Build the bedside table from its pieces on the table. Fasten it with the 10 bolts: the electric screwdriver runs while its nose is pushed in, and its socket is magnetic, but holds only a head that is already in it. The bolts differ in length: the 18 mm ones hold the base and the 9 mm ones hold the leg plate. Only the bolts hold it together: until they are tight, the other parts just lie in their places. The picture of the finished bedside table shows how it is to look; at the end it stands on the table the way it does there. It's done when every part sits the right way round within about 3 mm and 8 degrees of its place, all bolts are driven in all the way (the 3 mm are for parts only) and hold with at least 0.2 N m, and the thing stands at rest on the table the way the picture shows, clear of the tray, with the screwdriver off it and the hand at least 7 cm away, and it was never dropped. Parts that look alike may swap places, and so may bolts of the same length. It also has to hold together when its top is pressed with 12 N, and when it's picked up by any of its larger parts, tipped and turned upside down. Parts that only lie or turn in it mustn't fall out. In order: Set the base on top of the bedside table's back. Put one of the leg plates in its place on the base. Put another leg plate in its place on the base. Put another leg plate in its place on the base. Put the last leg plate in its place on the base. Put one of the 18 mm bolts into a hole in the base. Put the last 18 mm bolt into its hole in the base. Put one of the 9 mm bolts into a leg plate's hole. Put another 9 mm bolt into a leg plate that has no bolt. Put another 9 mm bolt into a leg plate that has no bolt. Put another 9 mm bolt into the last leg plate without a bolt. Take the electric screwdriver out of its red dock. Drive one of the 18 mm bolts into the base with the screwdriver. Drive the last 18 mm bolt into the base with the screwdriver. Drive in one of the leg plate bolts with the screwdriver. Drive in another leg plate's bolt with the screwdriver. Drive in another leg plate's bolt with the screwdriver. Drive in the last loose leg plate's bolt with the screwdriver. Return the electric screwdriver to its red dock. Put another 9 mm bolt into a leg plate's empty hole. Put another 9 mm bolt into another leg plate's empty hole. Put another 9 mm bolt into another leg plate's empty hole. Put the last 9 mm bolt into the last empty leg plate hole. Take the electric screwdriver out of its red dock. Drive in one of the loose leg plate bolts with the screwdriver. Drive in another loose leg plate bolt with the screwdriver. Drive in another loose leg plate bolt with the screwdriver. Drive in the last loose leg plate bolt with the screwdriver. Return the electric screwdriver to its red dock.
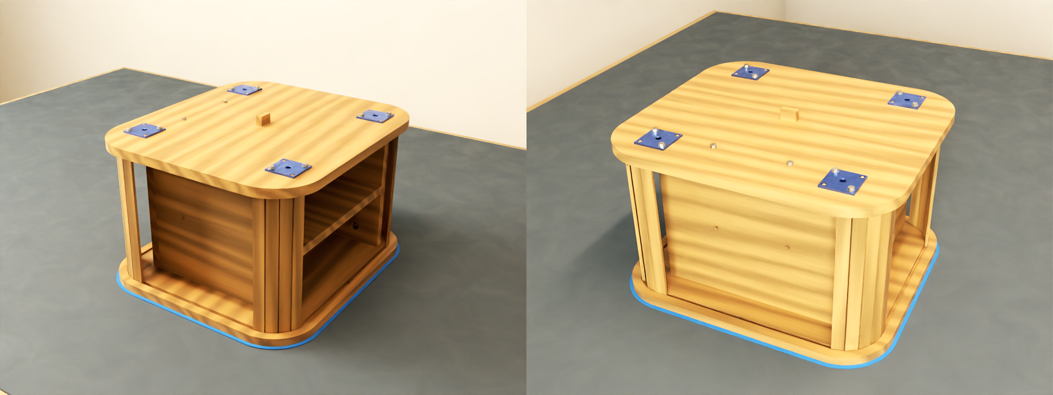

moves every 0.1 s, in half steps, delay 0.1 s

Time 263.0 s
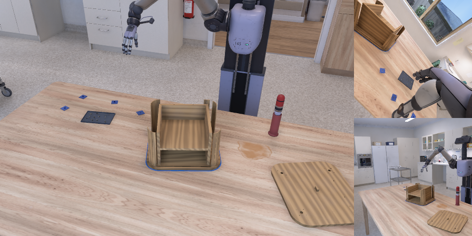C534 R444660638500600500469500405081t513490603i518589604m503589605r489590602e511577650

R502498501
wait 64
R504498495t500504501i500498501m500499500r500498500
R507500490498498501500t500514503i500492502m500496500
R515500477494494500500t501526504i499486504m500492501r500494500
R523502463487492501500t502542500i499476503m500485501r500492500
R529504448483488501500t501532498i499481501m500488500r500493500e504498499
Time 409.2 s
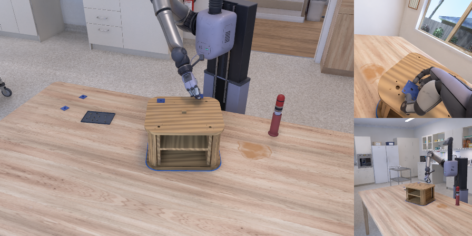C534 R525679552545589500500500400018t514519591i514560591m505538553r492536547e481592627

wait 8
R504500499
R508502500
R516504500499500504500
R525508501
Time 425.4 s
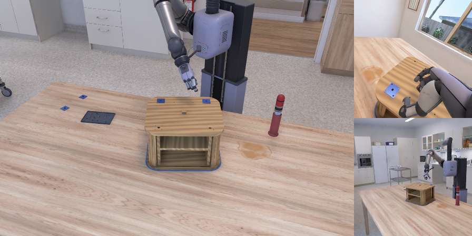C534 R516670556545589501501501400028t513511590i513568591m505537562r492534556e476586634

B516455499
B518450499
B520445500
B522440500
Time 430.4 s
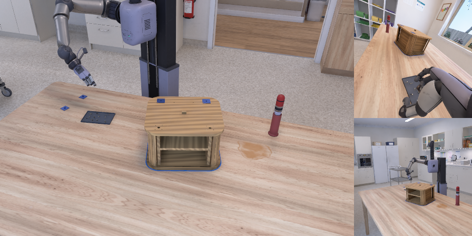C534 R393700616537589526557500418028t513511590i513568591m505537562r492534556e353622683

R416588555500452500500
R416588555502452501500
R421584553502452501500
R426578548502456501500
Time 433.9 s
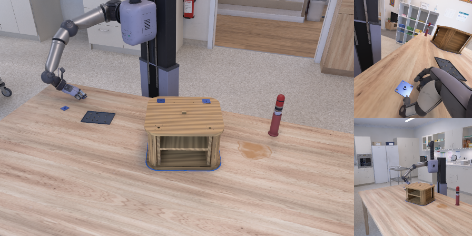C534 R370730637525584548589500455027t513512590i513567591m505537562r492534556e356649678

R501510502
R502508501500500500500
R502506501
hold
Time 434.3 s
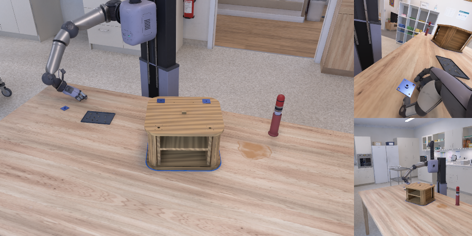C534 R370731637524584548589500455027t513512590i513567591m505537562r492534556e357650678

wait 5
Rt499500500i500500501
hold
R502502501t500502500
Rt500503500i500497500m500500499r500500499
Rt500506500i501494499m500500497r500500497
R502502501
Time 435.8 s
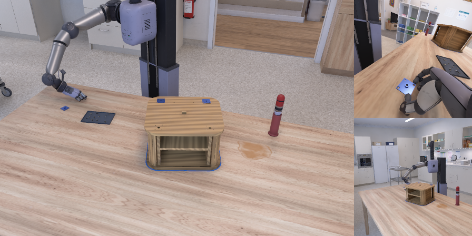C534 R370732637525584548589500455018t514518590i514560590m505537557r492534551e357650678

Rt500505500i501496500r500500498
Rm500500498r500500498
Rt500506499i501495499m500500498r500500498
Rm500500498r500501498
hold
Rm500501498
Rr500501499
hold
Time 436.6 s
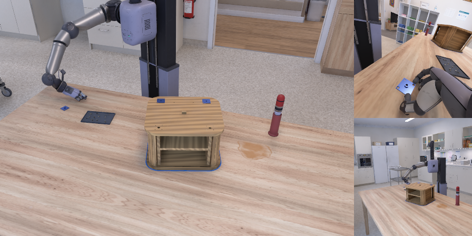C534 R370732637525584548589500455018t515518590i514560591m505538552r492536547e357650678

R504498501r500501499
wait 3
R502498501498500501500i500494498
hold
R502496501495500503500
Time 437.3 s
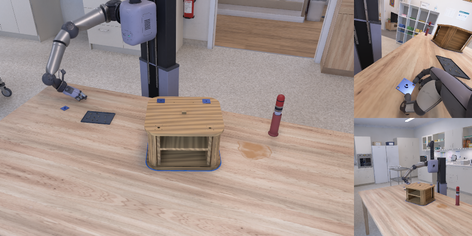C534 R370732637524585547589500455018t514518591i514560591m505538552r492536547e357650678

R502496501495500503500
R502494501493500504500t499506498
R502494501493500504500
R502494501490500506500
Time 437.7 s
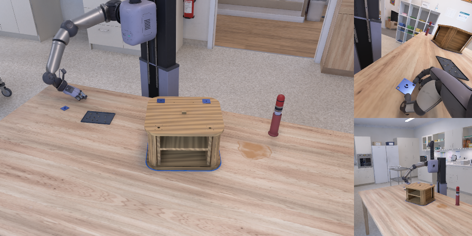C534 R370731637523587545589500455018t514518591i514560591m505538552r492536547e355648680

R501494502488500507500
R501494502483500510500
R503492503475500514500
R505492505468500516500i501494498
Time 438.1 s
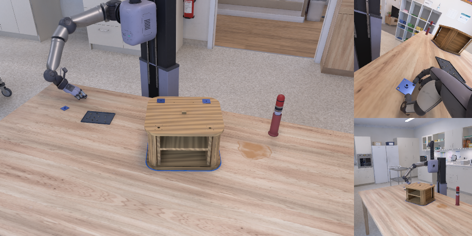C534 R370731637519591537589500455018t513518591i514560591m505538552r492536547e352644683

R507488506461500520500
R506486508456500523500
R506484508454500524500
R508484508454500524500
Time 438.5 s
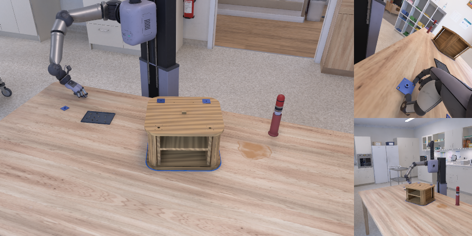C534 R370729637506599513589501455018t513518591i514560591m505538552r492536547e347636692

R508486508454500524500
R510488509454500524500
R509490511452500524500t501506499
R509490511452500524500
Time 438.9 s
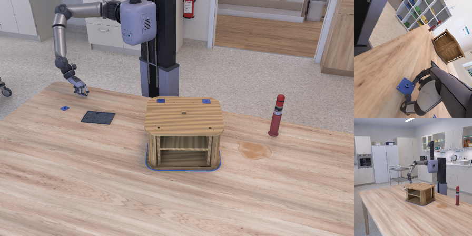C534 R370728638494599491589501455018t513518591i514560591m505538552r492536547e344632703

R509490513452500524500
R509492513454500524500
R509492513454500524500
R509494513454500524500t500506498
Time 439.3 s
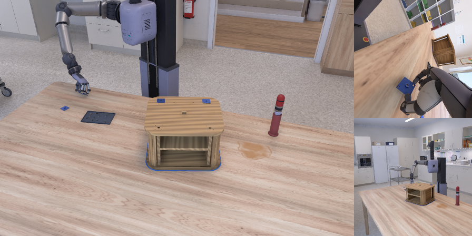C534 R371726639482592466589501454018t514518591i514560591m505538552r492536547e343633713

R509496513454500524500
R511498513454500524500
R511498513454500524500
R511498513454500524500
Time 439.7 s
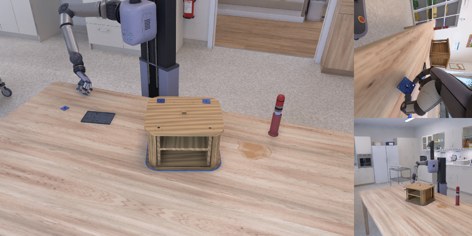C534 R372725640470575441589500454018t513518591i514560591m505538552r492536547e343640725

R509498513453500526500
R506500514453502526500
R506502516454502524500
R510502517463500521500t500503499i500497499
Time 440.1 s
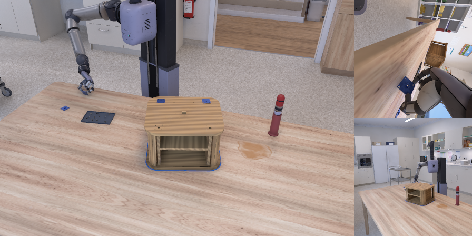C534 R372725641461556427589501454018t513519591i514560591m505538552r492536547e348651737

R512504518478498511500t500501500i500499500
R514506518500498500500t500498500i500501500
R512510518517500490500i500502500
R510508515532500484500
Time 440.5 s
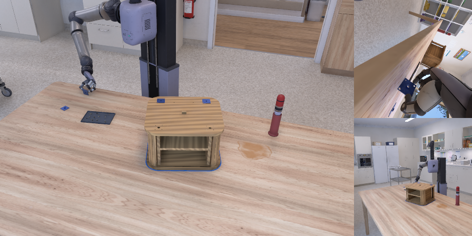C534 R374726645460553425589501454020t513517591i514561591m505538552r492536547e349653740

R511508511539500480500m500499504r500499503
R510508509544500477500m500499505r500499504
R509506507544498475500r500498505
R505506505546498476500m500500504
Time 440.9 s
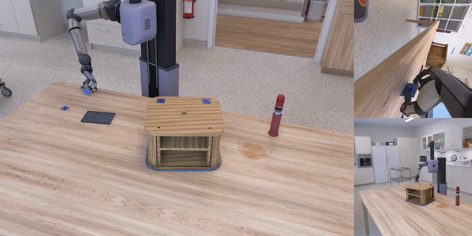C534 R375728647467570437589500454020t513517591i514562591m505537557r492535551e346647735

R501506504544500477500m500500502
R499506504538502482500
R499504502531502486500
R499502502521502491500
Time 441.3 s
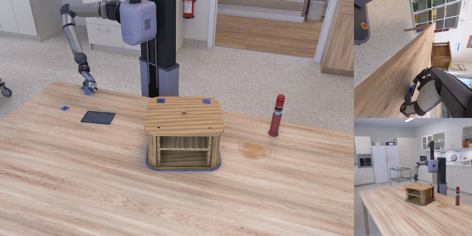C534 R376729648476585454589500454020t513516591i514562591m505537559r492534552e343637724

R500500500512500495500
hold
hold
R502498501
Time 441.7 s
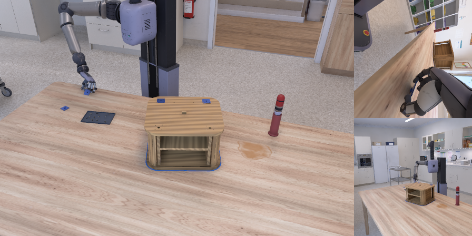C534 R376730648478588458589501454020t513516591i514562591m505537559r492534552e343635721

hold
hold
Rt500497500i499503500
Rt499495500i499505500m500500502r500500502
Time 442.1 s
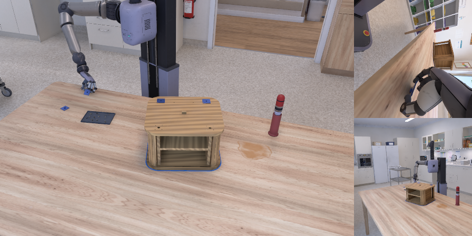C534 R376730648478588458589501454021t513516591i514563591m505537559r492534552e343635721

Ri499505500m500500503
Rt500497500r500500502
Rm500500502r500500502
hold
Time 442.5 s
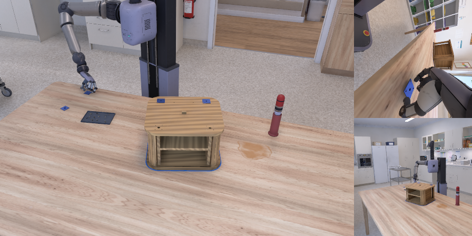C534 R376730648478588458589501454028t513511591i513567591m505537562r492534555e343635721

hold
R501492498502500499500
R501484496505500497500
R498480491519500491500
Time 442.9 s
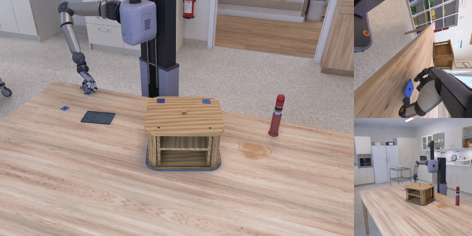C534 R376728648479589459589501454028t513511591i513567591m505537562r492534555e343634721

R496482484536500481500
R490486476556500472500
R486490469568500465500
R483490464575500461500
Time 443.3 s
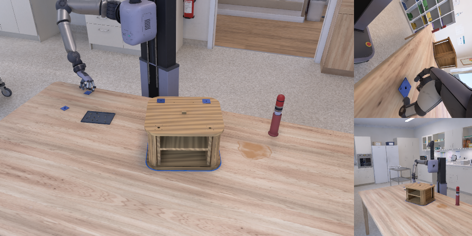C534 R375727646490598482589501455028t513511591i513567591m505537562r492534555e344627708

R482488462578500459500
R483490464575500461500
R486490467570500464500
R492492475556500470500
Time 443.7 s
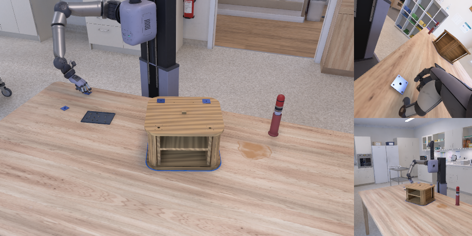C534 R372726642511597523589500455028t513511591i513567591m505537562r492534555e348630690

R495494480541500478500
hold
R500496494512500493500
R501498498
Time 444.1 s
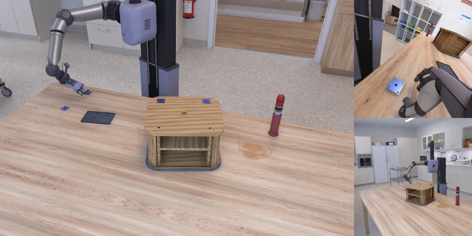C534 R372725641520590540589500455028t513511591i513567591m505537562r492534555e352635682

hold
hold
hold
hold
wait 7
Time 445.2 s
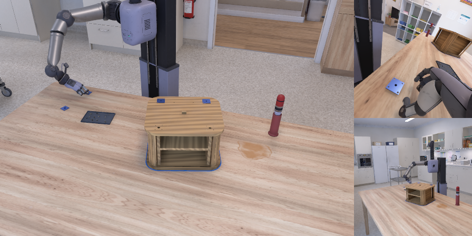C534 R372725640521589540589500455028t513511591i513567591m505537562r492534555e352636682

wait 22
R502496501
R502488501
R502478501
R502458501
R500438500
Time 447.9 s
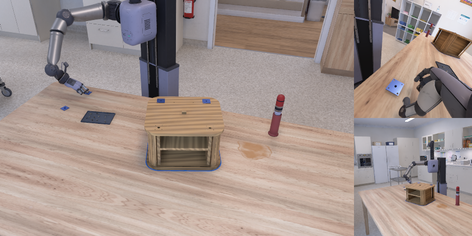C534 R372723641521589540589500455028t513511591i513567591m505537562r492534555e352633683

R500424500
R501422498
R502434499
R502452499
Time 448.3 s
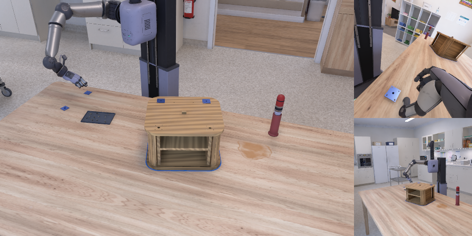C534 R371711640520589540589500455028t513511591i513567591m505537562r492534555e351625685

R504472499500500500500
R502486501
hold
hold
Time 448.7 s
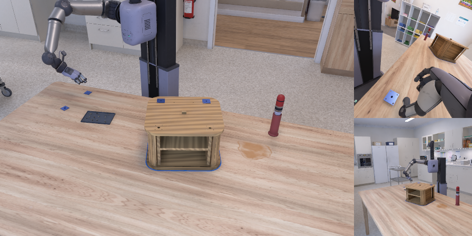C534 R371708641521589540589500455028t513511591i513567591m505537562r492534555e351622686

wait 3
B498501500
B490505500
B477512500
B464518500
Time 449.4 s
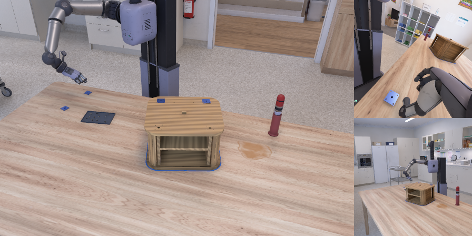C534 R373709641521589540589499455028t513511591i513567591m505537562r492534555e356622688

B454523499
B449526499
B448527499
B451524500
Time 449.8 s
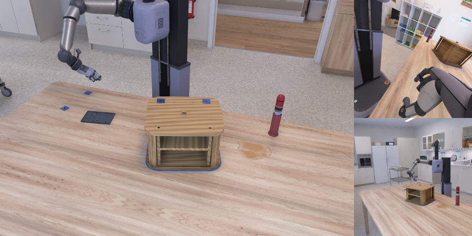C534 R395708649520589540589500455028t513511591i513567591m505537562r492534555e378622696

B458521500
B469516500
B482509499
hold
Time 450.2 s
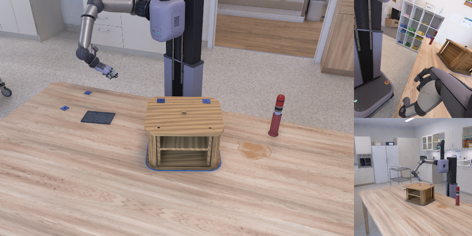C534 R413708656520589540589500455028t513511591i513567591m505537562r492534555e393622701

hold
hold
hold
hold
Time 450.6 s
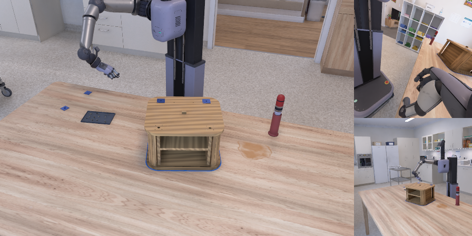C534 R412708656521589540589500455028t513511591i513567591m505537562r492534555e392622701

hold
hold
hold
hold
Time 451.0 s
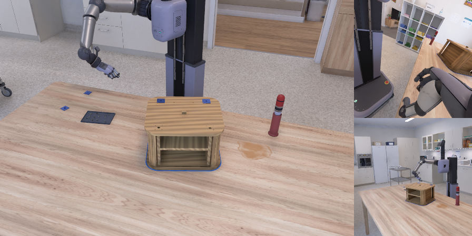C534 R412708656521589540589500455028t513511591i513567591m505537562r492534555e392622701

hold
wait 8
R496502499500506500500
R486506498500516500500
R465514499500534500500
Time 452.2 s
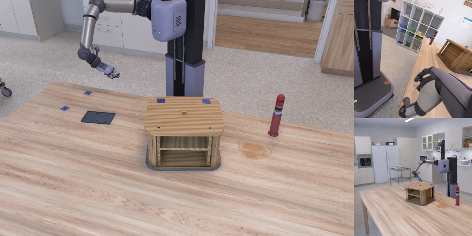C534 R411709655523589539587500451028t513511591i513567591m505537562r492534555e392623702

R447520498500550500500
R430528497500566500500
R420530496500576500500
R414532497500584500500
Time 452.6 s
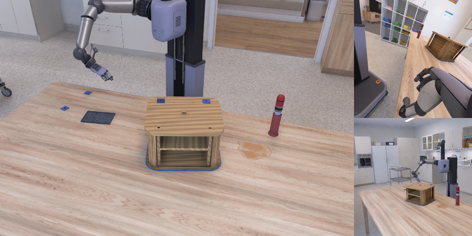C534 R401713654535589529565500424028t513511591i513568591m505537562r492534555e389626709

R410532496499586502500
R409534497499588502500
R409534497499588502500
R411534498500588500500
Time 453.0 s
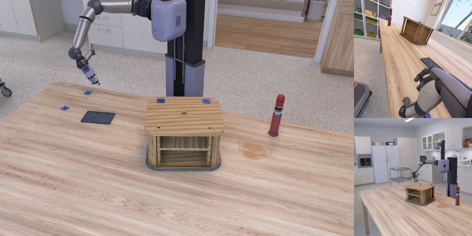C534 R387718653544589510522500403028t513511591i513568591m505537562r492534555e386630718

R413532499500586500500
R417532500500582500500
R425528500502576501500
R440522498501562502500
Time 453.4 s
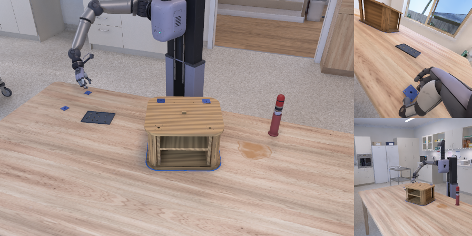C534 R374723652545589491479500402028t513511591i513568591m505537562r492534555e385633724

R457516498501544502500
R476510497499526502500
hold
hold
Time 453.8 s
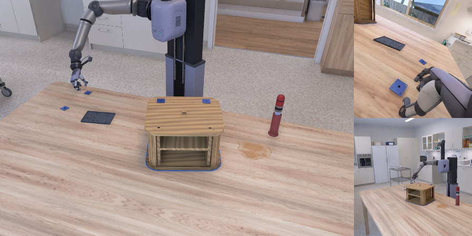C534 R369725651542589484464500407028t513511591i513568591m505537562r492534555e384635726

R500498500
hold
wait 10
R509502496
R519506491i500499500
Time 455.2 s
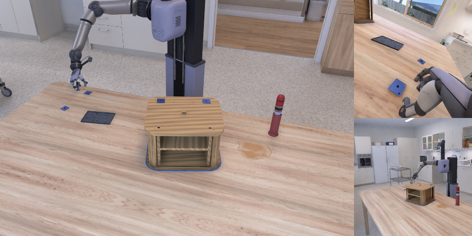C534 R369725651542589484464500407028t513511591i513568591m505537562r492534555e384635726

R531514486
R540520484t500501500
R537522486500502500500
R532520488
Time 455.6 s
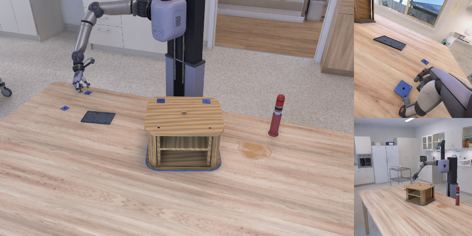C534 R374728649542589484464500407027t513512591i513567592m505537562r492534555e384637725

R521516491
R512514495
R507512498
R502510499
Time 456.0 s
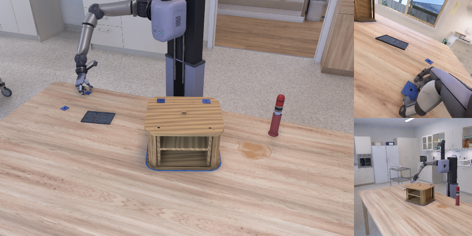C534 R377731648542589484463500407027t513512591i513567592m505537562r492534555e385639725

hold
hold
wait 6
R502496501
R502492501t500503500i500498500
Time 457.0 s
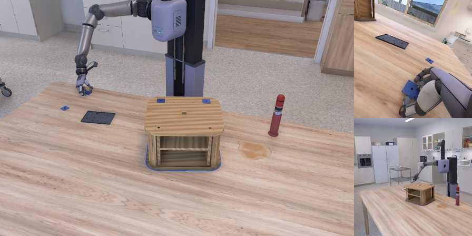C534 R377731648542589484463500407027t513512591i513567591m505537562r492534555e385639725

Ri500497499r500500499
Rt500505499i501495499m500500497r500500498
Rt501505499i501494499r500500497
Rt500505499
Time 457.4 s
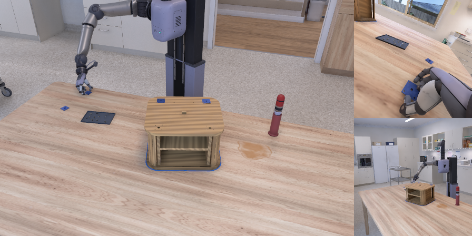C534 R377731648542589484463500407020t513517590i514562591m505537560r492534554e385639725

Rt500504499i500496499m500500497r500500498
Ri500498500r500500498
Rt500504499i500497499m500500497r500500498
Rm500500497r500500498
Rt501505499i501494499r500500498
